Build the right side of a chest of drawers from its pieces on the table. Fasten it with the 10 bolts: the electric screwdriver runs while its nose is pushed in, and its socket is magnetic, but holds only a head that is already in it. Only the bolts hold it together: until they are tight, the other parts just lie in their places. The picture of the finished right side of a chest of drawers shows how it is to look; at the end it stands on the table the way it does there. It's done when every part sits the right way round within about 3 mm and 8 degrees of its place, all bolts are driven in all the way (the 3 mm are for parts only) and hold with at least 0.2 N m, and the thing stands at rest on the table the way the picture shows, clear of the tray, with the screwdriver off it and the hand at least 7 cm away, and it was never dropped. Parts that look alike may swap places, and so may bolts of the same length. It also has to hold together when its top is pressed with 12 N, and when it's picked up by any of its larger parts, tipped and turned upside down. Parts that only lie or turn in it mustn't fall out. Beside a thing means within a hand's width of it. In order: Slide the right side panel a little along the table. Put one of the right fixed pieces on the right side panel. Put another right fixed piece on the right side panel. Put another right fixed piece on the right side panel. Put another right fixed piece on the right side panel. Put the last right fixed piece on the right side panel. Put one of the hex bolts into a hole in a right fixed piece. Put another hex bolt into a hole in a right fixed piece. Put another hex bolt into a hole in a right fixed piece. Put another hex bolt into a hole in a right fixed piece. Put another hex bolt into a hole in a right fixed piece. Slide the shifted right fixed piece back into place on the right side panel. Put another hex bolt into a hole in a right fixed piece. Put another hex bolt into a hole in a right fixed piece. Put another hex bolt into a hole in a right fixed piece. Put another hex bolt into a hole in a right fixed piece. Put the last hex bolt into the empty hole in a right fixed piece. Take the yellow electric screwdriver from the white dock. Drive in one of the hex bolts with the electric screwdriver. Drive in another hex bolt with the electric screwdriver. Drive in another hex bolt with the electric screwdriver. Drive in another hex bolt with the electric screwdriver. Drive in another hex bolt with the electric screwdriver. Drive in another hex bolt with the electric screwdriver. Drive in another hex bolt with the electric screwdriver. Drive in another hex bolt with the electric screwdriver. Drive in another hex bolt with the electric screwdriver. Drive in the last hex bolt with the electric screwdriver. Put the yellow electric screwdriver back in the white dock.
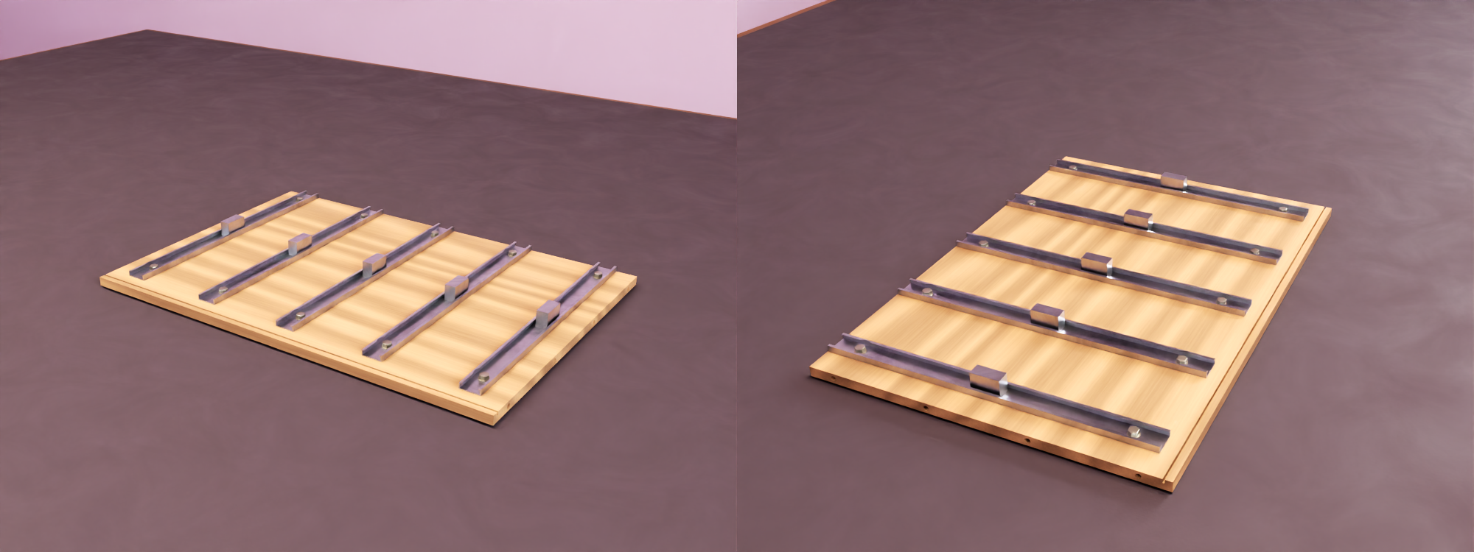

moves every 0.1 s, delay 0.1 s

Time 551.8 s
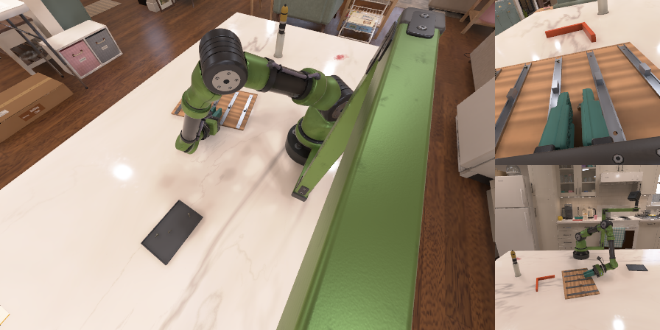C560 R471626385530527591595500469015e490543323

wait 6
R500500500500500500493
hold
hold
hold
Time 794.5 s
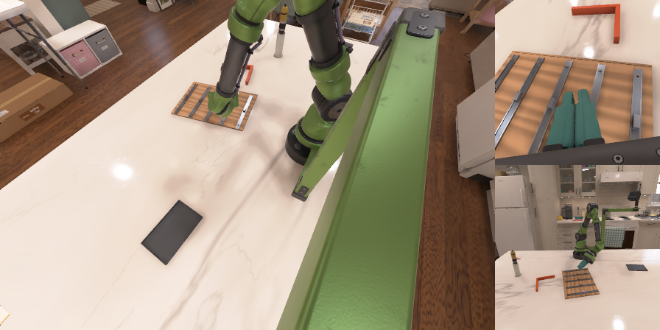C560 R482613393492563577599500510005e522508343

R520499510475492496500
R519501509477491496500
R517503508480491496500
R515504507482491496500
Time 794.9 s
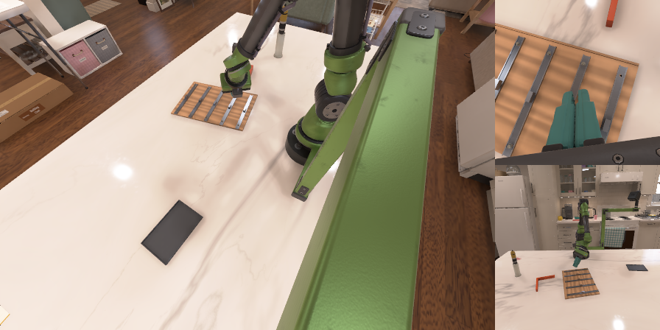C560 R489613397489584554598500521005e536503349

R515505507483492495500
R516505508484492495500
R517506508484491495500e505501516
R518509509483489494500
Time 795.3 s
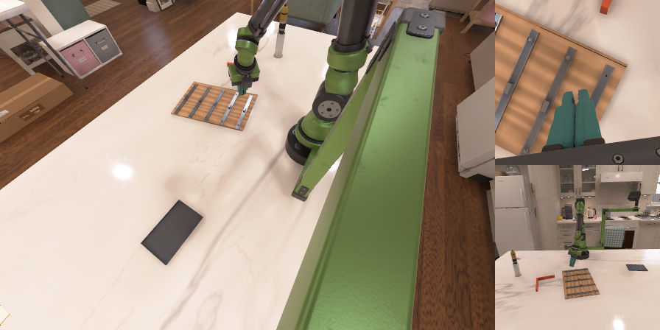C560 R497615401490596528594500534005e543502354

R520512510482488492500
R518513508484490493500
R515513507489492495500e498507528
R511511505493495496500e504506525
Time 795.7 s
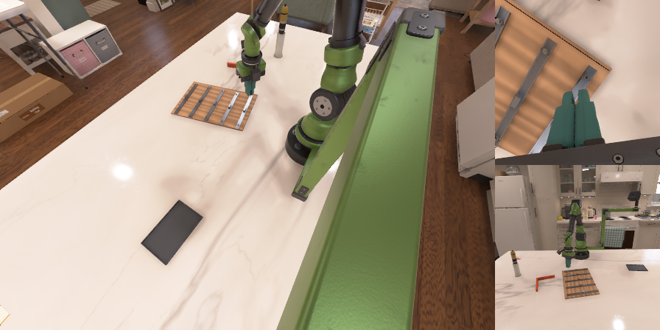C560 R504621404497600505588500547005e541505365

R507508503496497498500
R503505501
hold
hold
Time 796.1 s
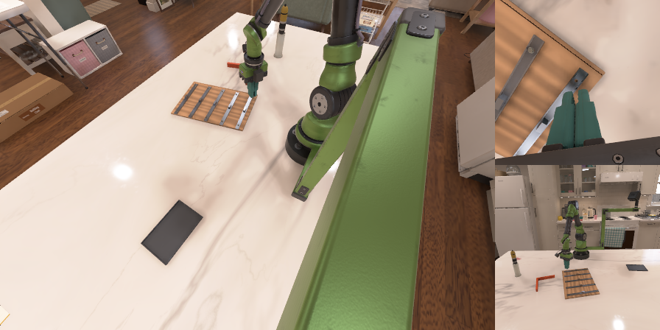C560 R506623405499600501587500549005e542506370

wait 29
R500500501
R498502504
R496503507e499504510
R494504510
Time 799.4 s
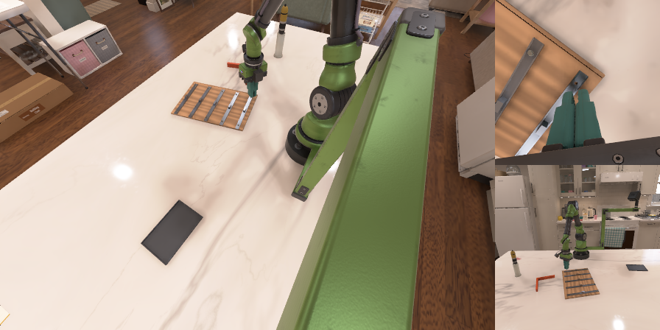C560 R505624406499600501587500549005e541506370

R493504512e500506515
R494505510
R497506506
R499505503e501504508
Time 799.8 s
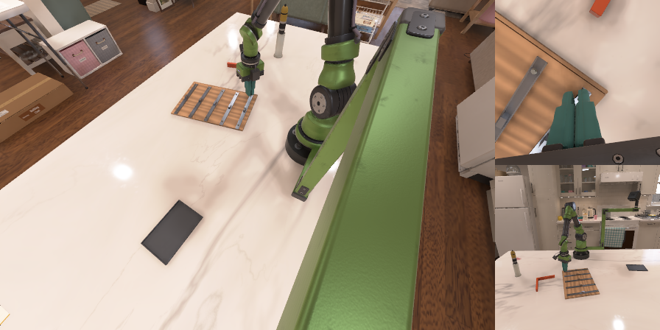C560 R503625411499600501587500549005e541508376

R500504500
R500502499
Re503501503
hold
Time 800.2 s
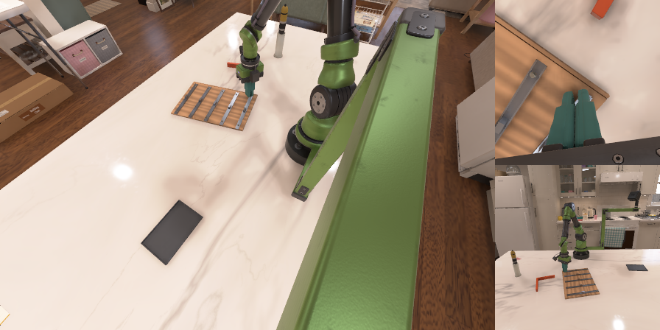C560 R503627411499600502587500549005e541509378

R500501501
hold
hold
R501500499
R501501499
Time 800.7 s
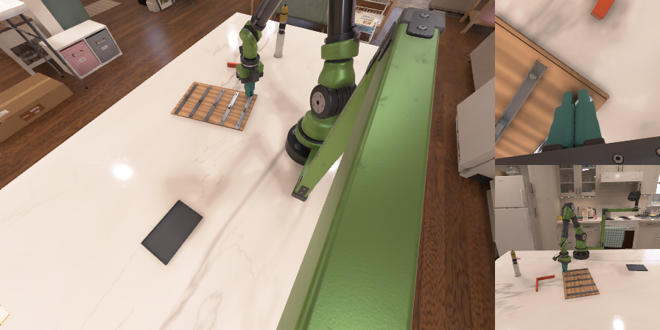C560 R503627411499600501587500549005e542510379

hold
R500502500
R500502500
R500503501
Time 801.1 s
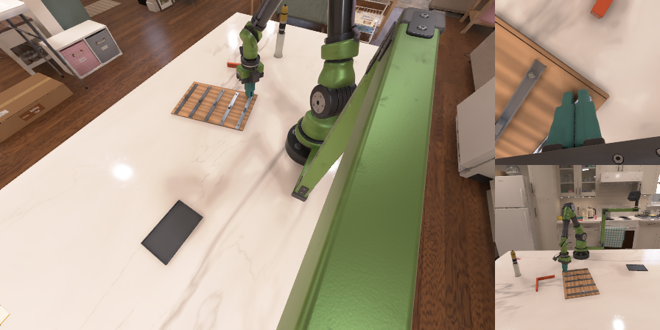C560 R503628411499600501587500549005e541510380

hold
R501502501
hold
hold
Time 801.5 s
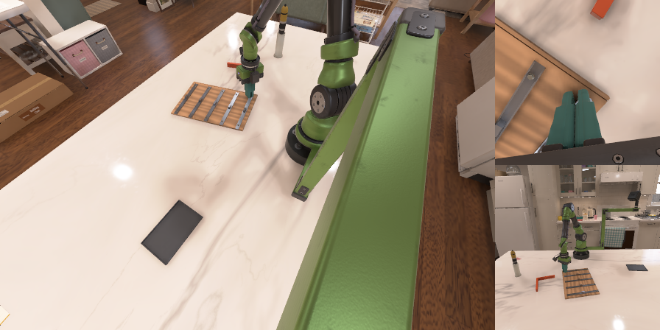C560 R503628411499600501587500549005e541510380

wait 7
R501502499
hold
R501501498
hold
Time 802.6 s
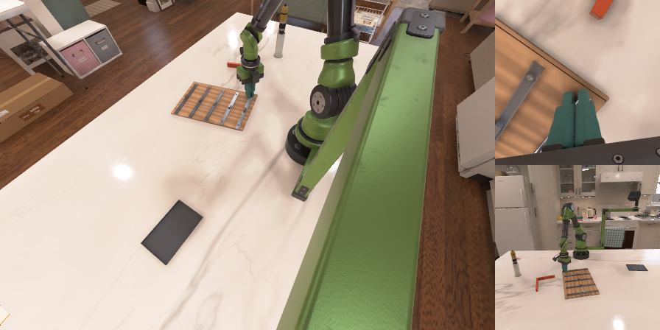C560 R503628411499600502587500549005e541510380

R500501499
hold
hold
R500501500
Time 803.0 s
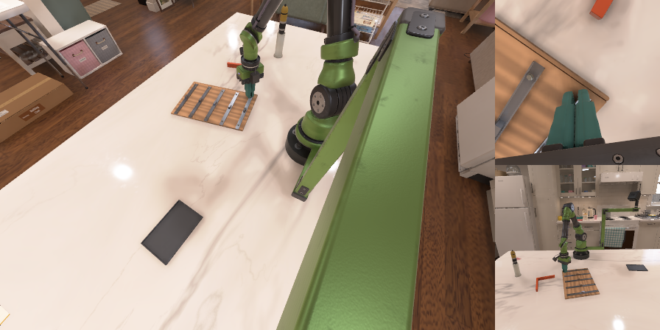C560 R503628411499600502587500549005e541510380

hold
Re503502504
hold
R501501500
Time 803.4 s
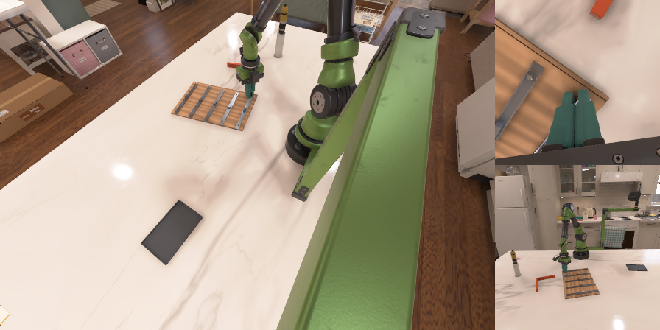C560 R503628411499600501587500549005e542510381

hold
R501502499
hold
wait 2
R501502499500502499500
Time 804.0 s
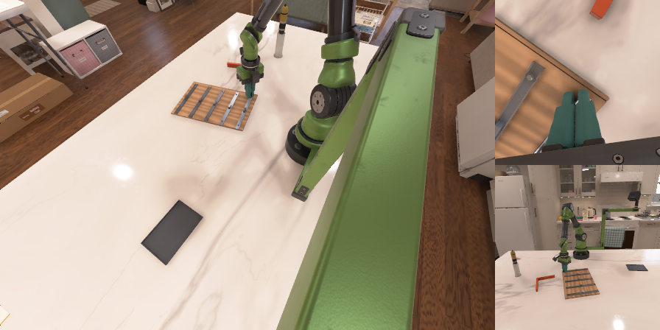C560 R503628411499600502587500549005e542510381

R501503499500507499500
R501503499500514500500
R502503500500523500500
R503503500499531500500
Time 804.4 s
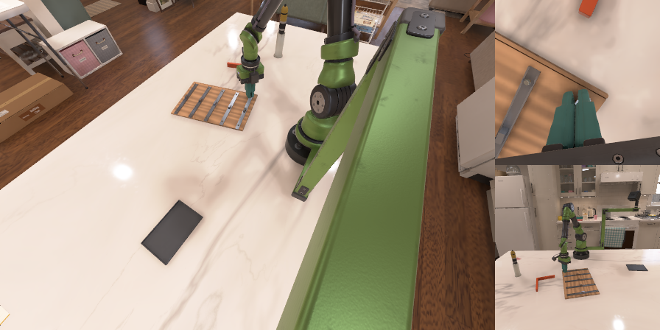C560 R503628411499600502593500536005e542510380

R503503500499537500500
R503503499500540500500
R503502498501540499500
R503502498500540500500
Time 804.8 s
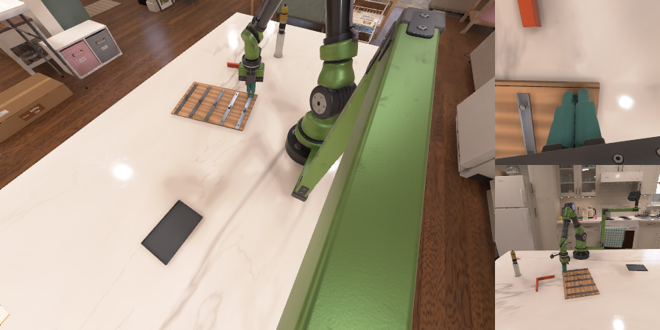C560 R505628411500600502599500483005e540510378

R503503497500540500500
R503503497500540500500
R502503497500540500500
R502503496499540500500
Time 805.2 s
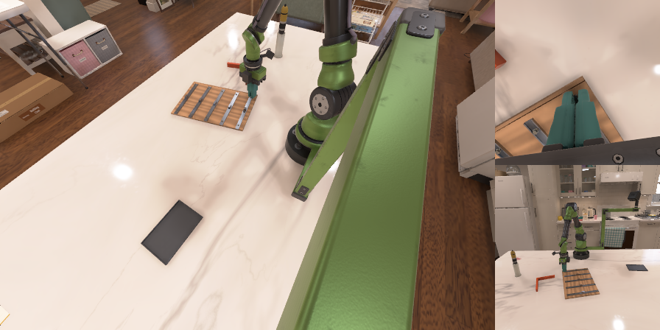C560 R506628410501600502568500427005e537509375

R502502496499540500500
R501502496500540500500
R501502496500540499500
R500502496500540499500
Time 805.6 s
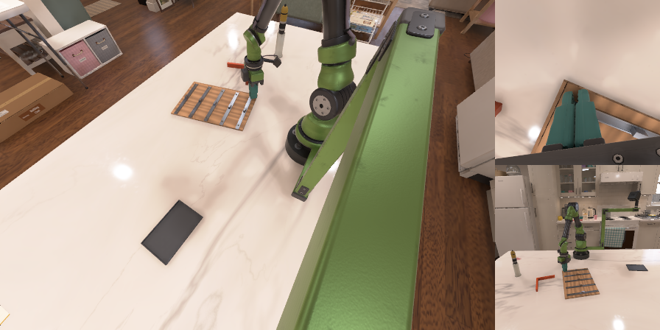C560 R507628409501600501524500403005e535509373

R500502496500541500500
R499502496500540500500
R498502496499540500500
R498502496499540500500
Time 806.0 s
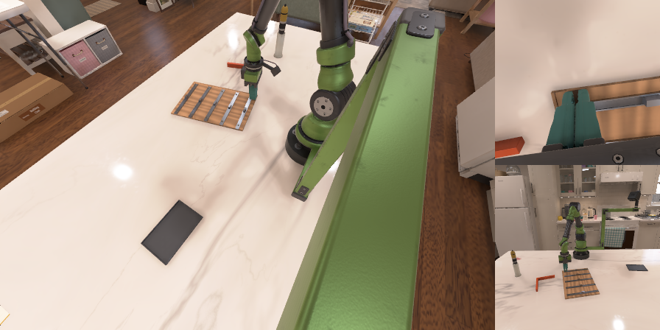C560 R507628407502600499460500409005e532509370

R498502496500540500500
R497502497500540500500
R497502497500540500500
R496502498500540500500
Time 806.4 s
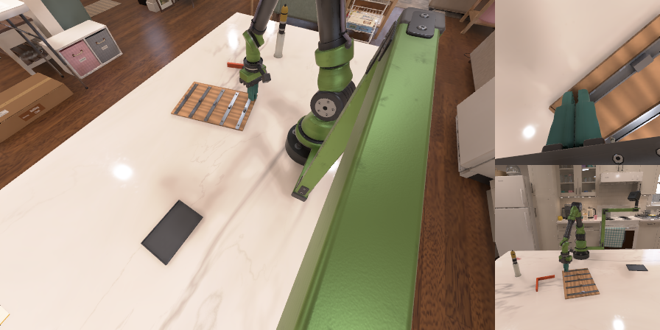C560 R506628406501600499420500440005e530509368

R496502498500540500500
R496502499499541500500
R496502499500541501500
R496502499500540501500
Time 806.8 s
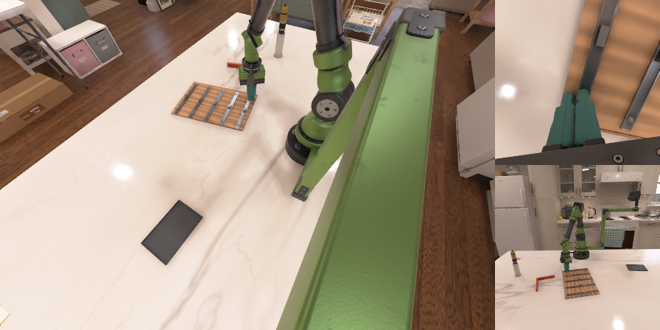C560 R504628406500600498400500495005e526509366

R496502500500540500500
R497502501499540500500
R497502501500540500500
R497502502500540500500
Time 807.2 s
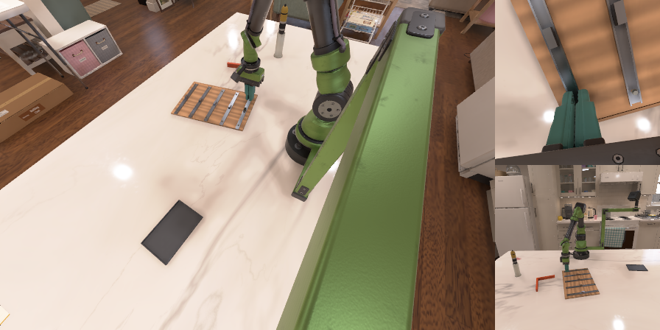C560 R503628406499600499413500550005e523510363

R498502502500540500500
R498502502500540500500
R499502502500541500500
R500502502500541500500
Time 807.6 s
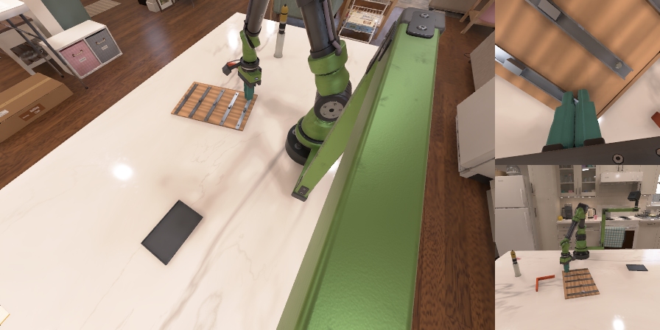C560 R502628408498600500462500593005e518512360

R500502502500540500500
R501502502499540500500
R501502502499541500500
R501502502500541499500
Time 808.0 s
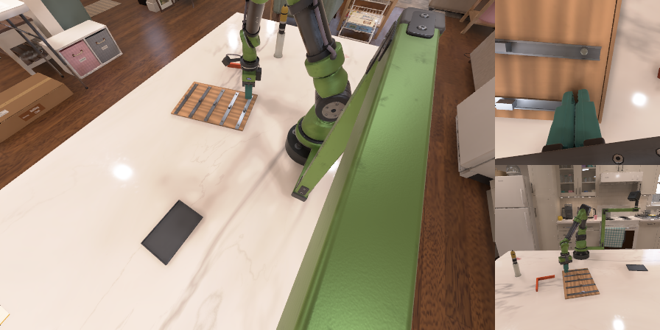C560 R502628409498600500512500599005e514514358

R502502502500540499500
R502502502500540500500
R502502502500540500500
R503502501500539500500
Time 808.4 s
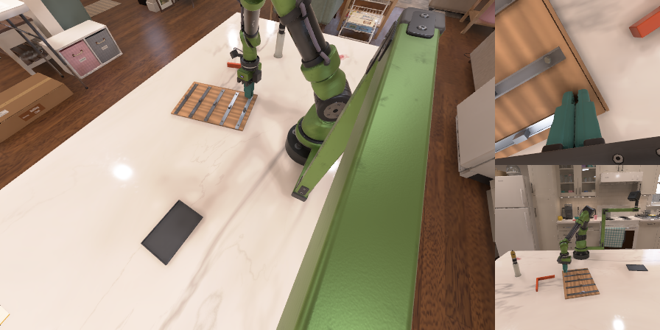C560 R502628410499600501565500576005e509517354

R503502501500535500500
R503502500500531500500e485513491
R503502500500528500500
R503502500500527500500
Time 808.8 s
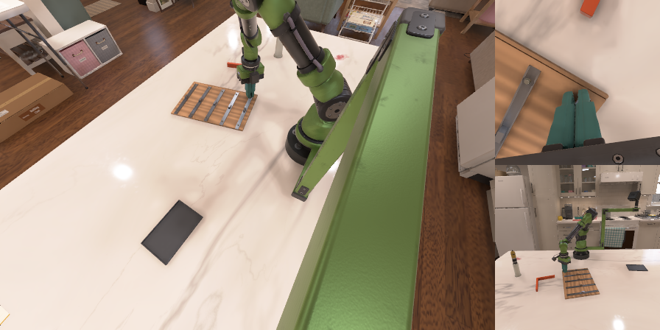C560 R503628411499600502593500537005e503522350

R503502500499526499500
R503502500500526499500
R503502499500526500500
R503502499500525500500
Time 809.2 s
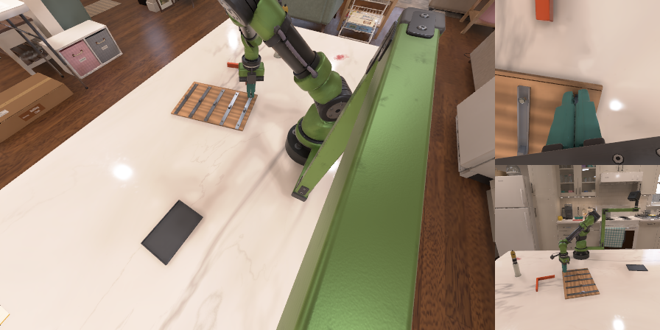C560 R504628411500600501600500500005e498526348

R502502499500521499500e487516492
R502501499500515499500e486519491
Re489515493
R500501500500502500500
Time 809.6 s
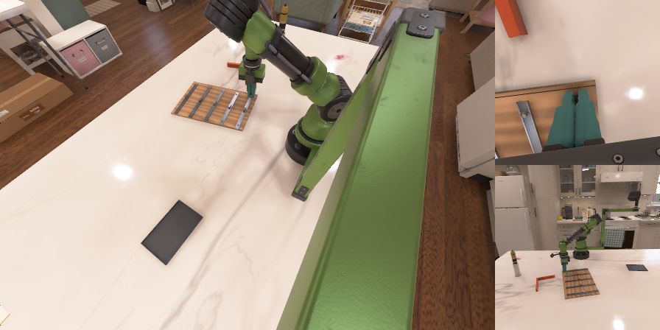C560 R505628411500600501596500473005e493533344

hold
hold
hold
hold
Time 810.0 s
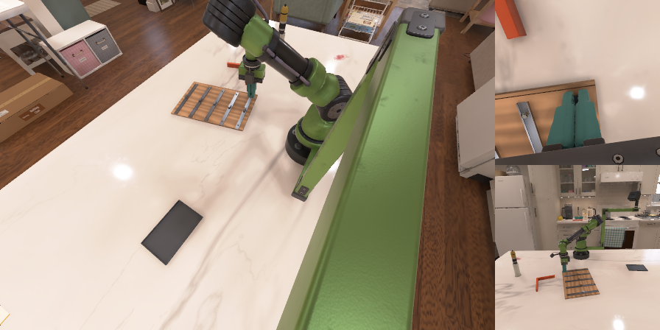C560 R505628411500600501596500473005e493533344

hold
R500501500500500500515
R500501500500500500508
hold
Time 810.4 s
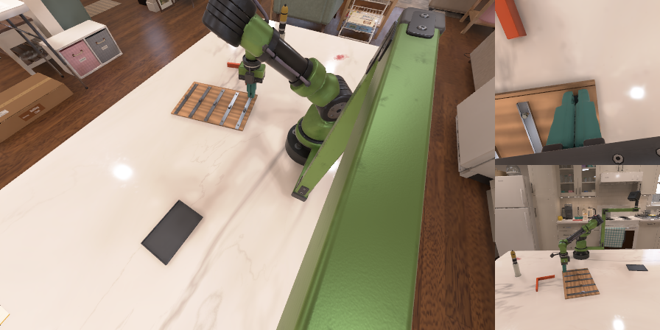C560 R505628411500600501596500473005e493533344

hold
hold
hold
R500500499
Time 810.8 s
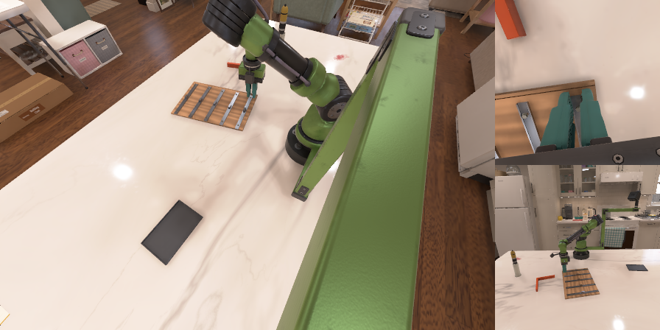C560 R505628411500600501596500473013e493533344

R499499499
R498497499e499502495
R498493496
R498492492e498504485
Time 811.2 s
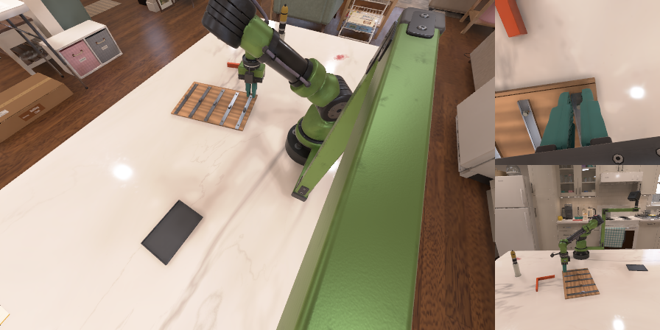C560 R505627410500600501596500473013e493533342

R497492489e496508480
R496493488e496510480
R497495490
R498497493e498506490
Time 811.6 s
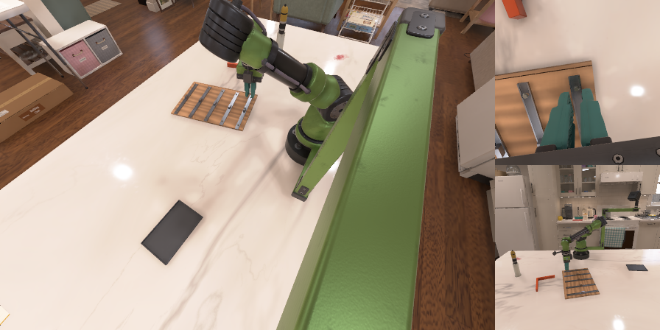C560 R503624406500600501596500473013e491536336

hold
hold
hold
hold
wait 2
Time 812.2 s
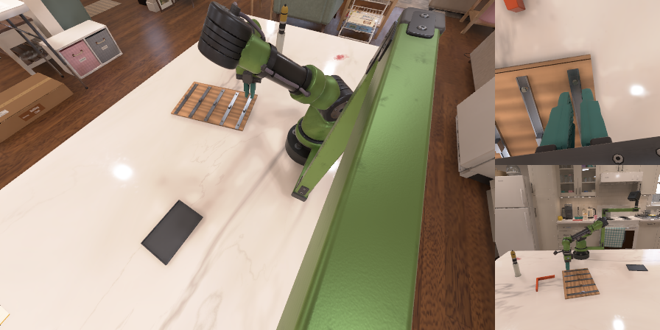C560 R503624405500600501596500473013e491537333

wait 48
R500500500500497500500
R500499500500493500500
R500498499500485500500
R500496499500478500500
R500495499500471500500
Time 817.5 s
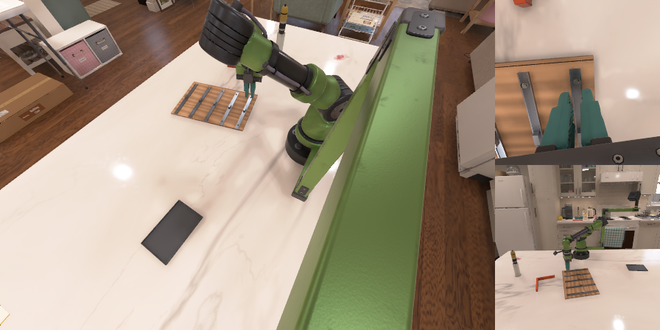C560 R503623405500600501599500484013e492535333

R500494500500465500500
R500494500500462500500
R500493500500462500500
R500493500501462500500
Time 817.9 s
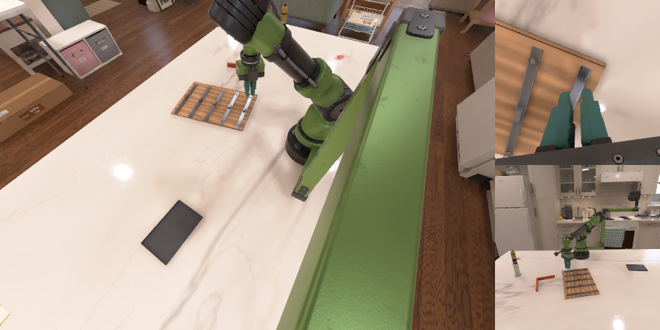C560 R503621405499600501595500532013e498527336

R500493501501463500500
R499495501500467500500
R499495501500473500500
R500496500500480500500
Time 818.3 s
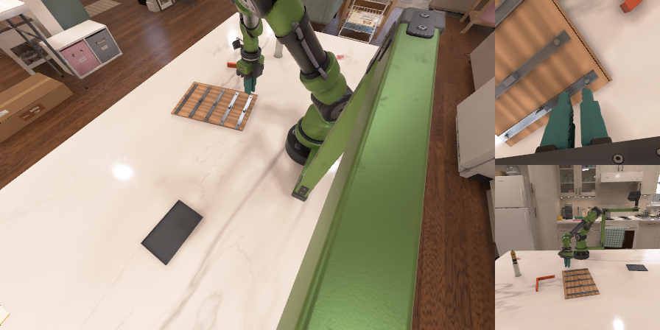C560 R503618405499600501565500576013e506519339

R500498500500487500500
hold
hold
R500499500500500500500
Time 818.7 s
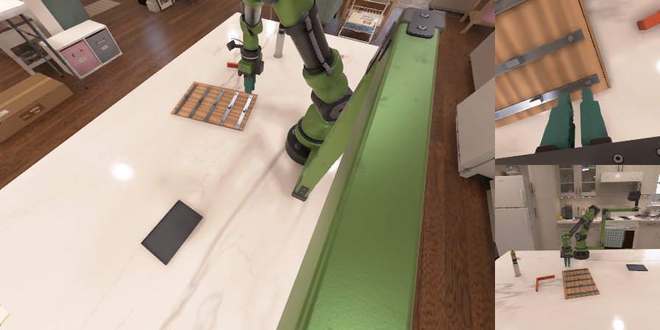C560 R503617405498600501548500588013e509516340

hold
hold
hold
Re505496505
Re515489511
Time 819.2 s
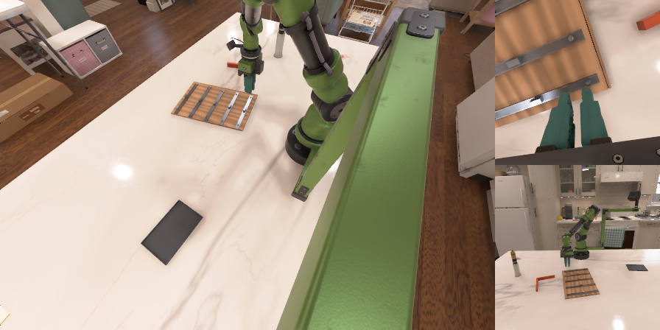C560 R503617405498600501547500588013e509516340

Re522485516
R500500500e524485518
Re523487518
Re522489517
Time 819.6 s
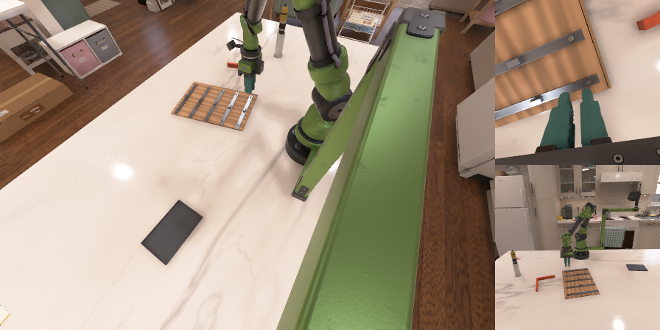C560 R503617405498600501548500588013e520509347

R500500500e520491515
Re518493514
Re516495513
Re515496513
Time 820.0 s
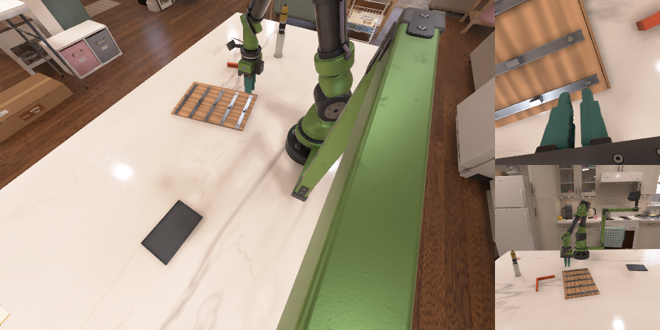C560 R503617405499600501548500588013e528506354

hold
hold
hold
hold
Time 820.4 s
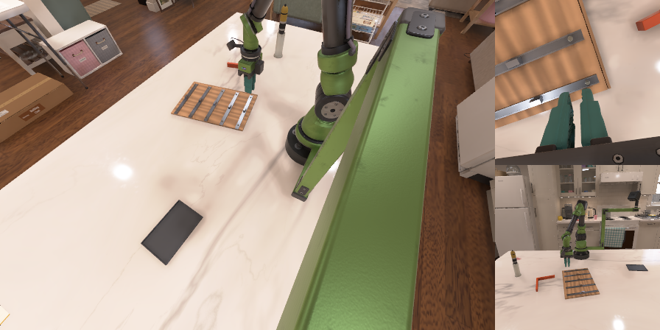C560 R503617405499600501548500588013e530505355

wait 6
R500499501500500500540
R502496505500501501540
R504492510501503501540
R508485518501505502540
R512479526502507503536
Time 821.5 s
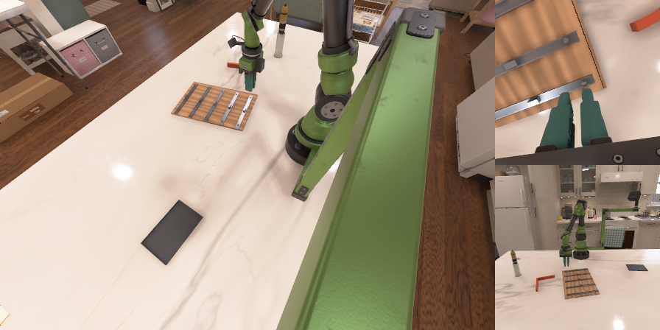C560 R504615408498600502550500587027e532505356

R515474533502509504500
R518472536503510504500
R519471540504510504500
R520471542504511505500
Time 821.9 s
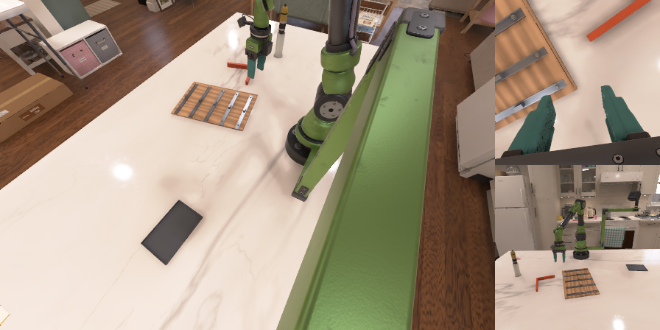C560 R510605420493600505559500580056e536504357

R520472543504511505500
R520474544504511504500
R520476545504511504500
R520477546505512504500e496506520
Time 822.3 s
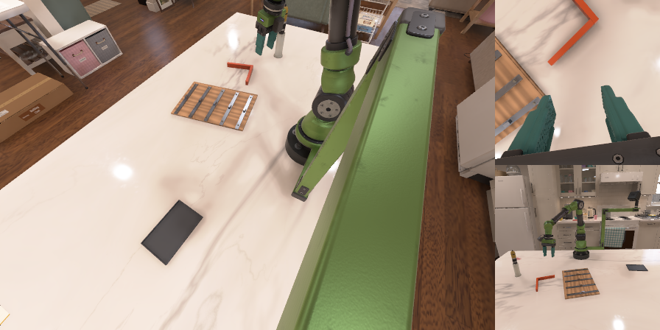C560 R519592441487598514573500568056e536505363

R522479546505512504500
R522480546505512503500
R522481547506512503500
R521481548506512503500
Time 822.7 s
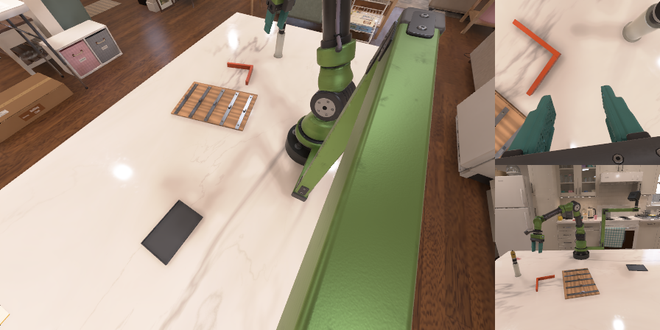C560 R528582460485596523584500554056e534509373

R521483547506512503500
R522486545506512503500
R521490541506511503500
R519493535505509502500
